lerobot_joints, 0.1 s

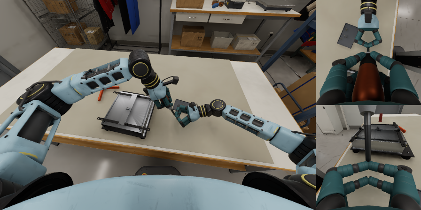R joints 33 59 -63 102 131 -47 1, 406 -92 94, 0 91 -42, 100 -1 -2, 0, tips 19 -4 108, 19 4 108, -19 5 109, -19 -6 109. L joints 75 28 -72 109 87 -79 78, 407 -41 225, -2 -43 -90, -100 0 2, 7, tips 21 11 129, 19 -13 130, -19 -3 129, -19 7 130. Torso joints 688. Base. Head 0 55. Camera 126 -1 617, 57 0 -82, 0 -100 0
{"right_j1.pos": 33.4, "right_j2.pos": 59.4, "right_j3.pos": -62.6, "right_j4.pos": 102.1, "right_j5.pos": 130.5, "right_j6.pos": -46.8, "right_j7.pos": 0.9, "right_grip.pos": 0, "right_thumb_x.pos": 18.6, "right_thumb_y.pos": -4.4, "right_thumb_z.pos": 108.2, "right_index_x.pos": 18.6, "right_index_y.pos": 4.5, "right_index_z.pos": 108.1, "right_middle_x.pos": -18.6, "right_middle_y.pos": 5.4, "right_middle_z.pos": 108.8, "right_ring_x.pos": -18.6, "right_ring_y.pos": -5.9, "right_ring_z.pos": 108.7, "left_j1.pos": 74.6, "left_j2.pos": 27.6, "left_j3.pos": -72.2, "left_j4.pos": 108.8, "left_j5.pos": 86.6, "left_j6.pos": -79.1, "left_j7.pos": 77.8, "left_grip.pos": 6, "left_thumb_x.pos": 21.1, "left_thumb_y.pos": 10.8, "left_thumb_z.pos": 128.5, "left_index_x.pos": 18.6, "left_index_y.pos": -12.7, "left_index_z.pos": 129.7, "left_middle_x.pos": -18.6, "left_middle_y.pos": -3.3, "left_middle_z.pos": 129.1, "left_ring_x.pos": -18.6, "left_ring_y.pos": 6.5, "left_ring_z.pos": 129.8, "t1.pos": 687.6, "forward.pos": 0.0, "left.pos": 0.0, "turn_left.pos": 0.0, "pan.pos": 0.0, "tilt.pos": 55.1}

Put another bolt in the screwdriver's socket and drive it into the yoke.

{"right_j1.pos": 33.9, "right_j2.pos": 59.3, "right_j3.pos": -62.8, "right_j4.pos": 102.5, "right_j5.pos": 130.0, "right_j6.pos": -46.5, "right_j7.pos": 1.9, "right_grip.pos": 0, "right_thumb_x.pos": 18.6, "right_thumb_y.pos": -1.8, "right_thumb_z.pos": 106.4, "right_index_x.pos": 18.6, "right_index_y.pos": -0.2, "right_index_z.pos": 104.9, "right_middle_x.pos": -18.6, "right_middle_y.pos": 0.1, "right_middle_z.pos": 105.3, "right_ring_x.pos": -18.6, "right_ring_y.pos": -0.6, "right_ring_z.pos": 105.3, "left_j1.pos": 74.5, "left_j2.pos": 27.5, "left_j3.pos": -72.3, "left_j4.pos": 108.7, "left_j5.pos": 86.5, "left_j6.pos": -79.0, "left_j7.pos": 77.9, "left_grip.pos": 0, "left_thumb_x.pos": 18.6, "left_thumb_y.pos": -5.1, "left_thumb_z.pos": 119.7, "left_index_x.pos": 18.6, "left_index_y.pos": 16.0, "left_index_z.pos": 112.3, "left_middle_x.pos": -18.6, "left_middle_y.pos": 23.9, "left_middle_z.pos": 109.4, "left_ring_x.pos": -18.6, "left_ring_y.pos": -23.5, "left_ring_z.pos": 109.2, "t1.pos": 687.7, "forward.pos": -0.1, "left.pos": -0.1, "turn_left.pos": 0.0, "pan.pos": -0.1, "tilt.pos": 55.1}
